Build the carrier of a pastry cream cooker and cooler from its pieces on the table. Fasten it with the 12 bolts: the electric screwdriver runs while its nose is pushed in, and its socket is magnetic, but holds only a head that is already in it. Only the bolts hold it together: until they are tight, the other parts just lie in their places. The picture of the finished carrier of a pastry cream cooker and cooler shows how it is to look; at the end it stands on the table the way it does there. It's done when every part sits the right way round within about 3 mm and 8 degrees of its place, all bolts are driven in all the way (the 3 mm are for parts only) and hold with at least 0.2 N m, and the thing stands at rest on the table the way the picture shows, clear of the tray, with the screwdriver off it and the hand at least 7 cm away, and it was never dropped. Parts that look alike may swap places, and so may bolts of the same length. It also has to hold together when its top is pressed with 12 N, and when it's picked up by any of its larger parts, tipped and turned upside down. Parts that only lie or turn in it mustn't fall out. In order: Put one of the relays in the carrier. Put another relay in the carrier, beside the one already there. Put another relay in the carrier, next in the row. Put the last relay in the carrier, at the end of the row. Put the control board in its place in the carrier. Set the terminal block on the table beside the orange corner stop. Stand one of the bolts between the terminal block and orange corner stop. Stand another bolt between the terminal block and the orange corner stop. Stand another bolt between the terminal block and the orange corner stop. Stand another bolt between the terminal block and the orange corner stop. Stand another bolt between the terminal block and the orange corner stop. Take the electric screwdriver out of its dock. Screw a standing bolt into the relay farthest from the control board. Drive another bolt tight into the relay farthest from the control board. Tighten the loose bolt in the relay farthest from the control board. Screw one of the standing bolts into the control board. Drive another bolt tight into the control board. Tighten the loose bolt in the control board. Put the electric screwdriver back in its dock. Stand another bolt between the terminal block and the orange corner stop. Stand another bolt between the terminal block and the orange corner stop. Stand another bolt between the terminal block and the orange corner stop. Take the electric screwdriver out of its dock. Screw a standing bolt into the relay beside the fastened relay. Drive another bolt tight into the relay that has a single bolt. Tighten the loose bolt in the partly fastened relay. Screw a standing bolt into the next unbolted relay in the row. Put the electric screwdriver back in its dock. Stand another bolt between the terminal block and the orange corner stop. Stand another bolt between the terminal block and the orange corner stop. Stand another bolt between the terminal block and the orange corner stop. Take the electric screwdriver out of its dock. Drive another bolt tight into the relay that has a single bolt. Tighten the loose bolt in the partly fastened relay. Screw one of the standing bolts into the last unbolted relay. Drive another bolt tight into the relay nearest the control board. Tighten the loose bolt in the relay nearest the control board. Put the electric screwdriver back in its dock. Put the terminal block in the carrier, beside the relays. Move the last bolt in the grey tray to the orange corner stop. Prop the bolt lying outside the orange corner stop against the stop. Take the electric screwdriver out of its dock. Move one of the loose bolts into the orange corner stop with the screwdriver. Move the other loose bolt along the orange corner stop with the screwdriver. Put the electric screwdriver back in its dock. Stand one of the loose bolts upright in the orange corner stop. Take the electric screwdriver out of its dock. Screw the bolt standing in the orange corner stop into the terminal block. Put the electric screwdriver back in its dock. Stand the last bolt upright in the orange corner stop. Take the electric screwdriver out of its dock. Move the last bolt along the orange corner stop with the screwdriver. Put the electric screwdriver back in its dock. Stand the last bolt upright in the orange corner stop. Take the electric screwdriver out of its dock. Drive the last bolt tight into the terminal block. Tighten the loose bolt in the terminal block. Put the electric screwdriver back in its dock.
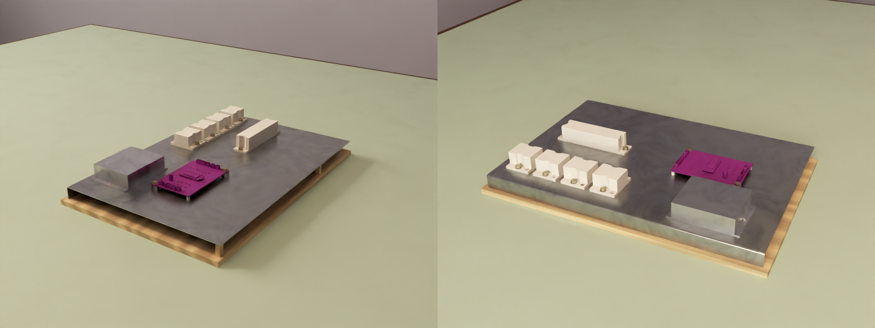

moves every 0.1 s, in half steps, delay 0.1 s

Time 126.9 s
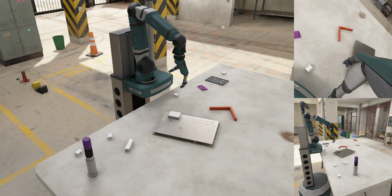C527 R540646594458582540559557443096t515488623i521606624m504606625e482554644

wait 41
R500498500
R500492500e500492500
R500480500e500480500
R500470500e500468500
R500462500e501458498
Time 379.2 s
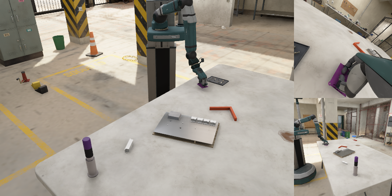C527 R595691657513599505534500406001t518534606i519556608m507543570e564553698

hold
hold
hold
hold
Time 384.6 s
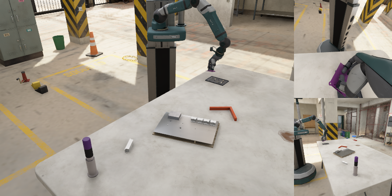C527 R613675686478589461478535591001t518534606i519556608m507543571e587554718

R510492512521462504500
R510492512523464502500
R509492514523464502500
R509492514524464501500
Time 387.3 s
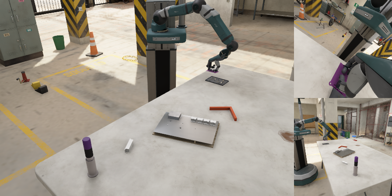C527 R611672670490599490435501576001t518534606i519556608m507543571e586560697

R479500479501506498500 B543497458
R480500481501506498500 B548497456
R484500488500504500500 B554496454
R490500493500504500500 B558496451
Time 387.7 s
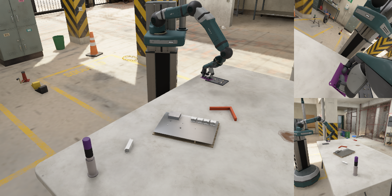C527 R591672636489599492448501585001t518534606i519556608m507543571e571560667

R491500492 B563495450
R492500495500502500500 B566495448
R493500496 B569495448
R496500498 B570495448
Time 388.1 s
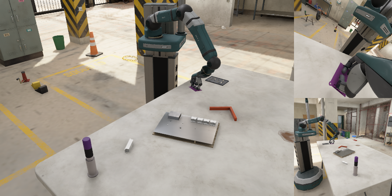C527 R567672603488599494462501592001t518534606i519556608m507543571e555560641

B571495447
R498498499 B572495448
B572495448
R500500500 B571495449
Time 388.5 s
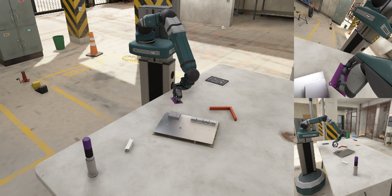C527 R528672563487599497480501598001t518534606i519556608m507543571e520560599

R501500502 B569496451
R505500503 B566496453
R507498503 B562496454
R506498503500498500500 B559496457
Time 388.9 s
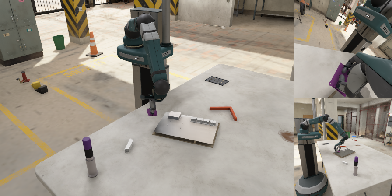C527 R497672539487599498494501600001t518534606i519556608m507543571e497560578

R508498503 B554497461
R514500503500496500500 B549497466
R518500505500496500500 B544498470
R518500502500496500500 B538498476
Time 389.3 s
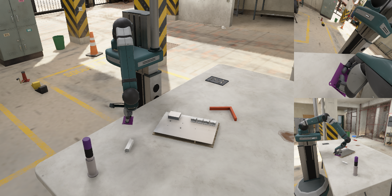C527 R464672520487599500505501600001t518534606i519556608m507543571e465560557

R520498502500496500500 B531499481
R522498503500496500500 B524499487
R524498503498494500500 B517499492
R520498501 B510499495
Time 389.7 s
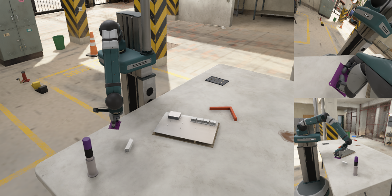C527 R453672513487599500507501600001t518534606i519556608m507543571e454560550

R518498501500496500500 B504499500
R520500501500496500500 B502499504
R520500501500496500500 B504499510
R520500501500496500500 B507499518
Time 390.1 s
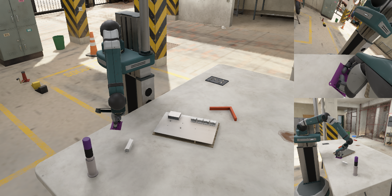C527 R457672512486599499502501600001t518534606i519556608m507543571e457561549

R524500501500494500500 B510499527
R530500503500492500500 B512500536
R532500503500492500500 B515500545
R534500504500492500500 B518500552
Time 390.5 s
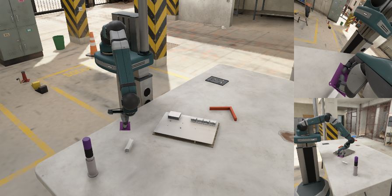C527 R471672510486599497488501599001t518534606i519556608m507543571e466561547

R528500505500492500500 B520500559
R528500506500494500500 B522501567
R527500507500494500500 B525501573
R525500510500494500500 B527502578
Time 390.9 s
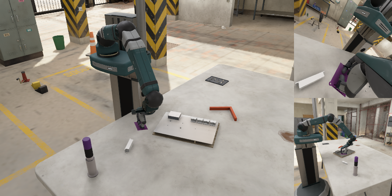C527 R492672510487599494467501594001t518534606i519556608m507543571e478562545

R521500508500494500500 B528502584
R520500509500494500500 B529503587
R516500509 B530503590
R510500506500496500500 B532503591
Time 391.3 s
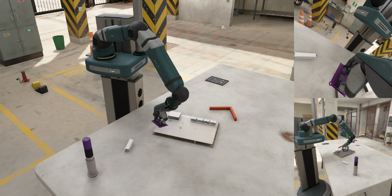C527 R513672515489599492445501584000t518534606i519556608m507543571e489562546

R505500504 B532504591
B532504592
R503498502 B532504590
R500498497 B532504587
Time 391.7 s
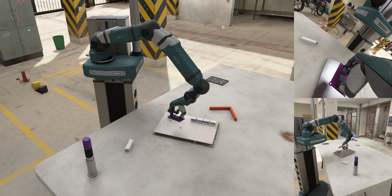C527 R537672527492599489422501563000t518534606i519556608m507543571e507562550

R495500493 B532504585
R496500493500502500500 B531504583
R495500491 B530504578
R494500489500504500500 B529503574
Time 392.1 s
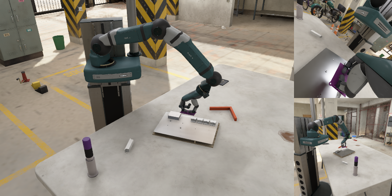C527 R551672538494599487411501545000t518534606i519556608m507543571e515562554

R494500485 B527503569
R494500483500504500500 B525503565
R494500485500504500500 B523503560
R496500482500504500500 B521503553
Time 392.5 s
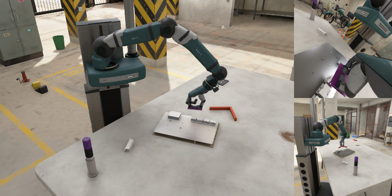C527 R562672549497599487404501528000t518534606i519556608m507543571e524562558

R495500478500506500500 B519502547
R495500476500506500500 B517502540
R496498476500506500500 B514502536
R498498480500506500500 B511502530
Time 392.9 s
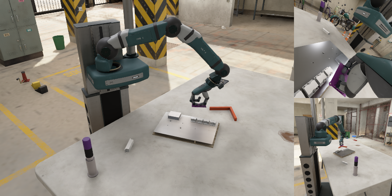C527 R568672555498599486402501518000t518534606i519556608m507543571e530562560

R496500478499506498500 B508502523
R496500476500506500500 B506502516
R496498474500506500500 B503502509
R496500474500506500500
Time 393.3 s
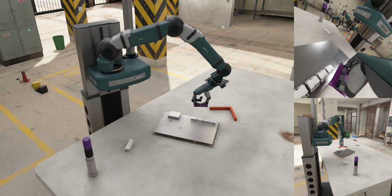C527 R570672554498599486401501516000t518534606i519556608m507543571e532562559

R495500479500504500500
R497498486500502500500
R501498494500502500500
R500500498
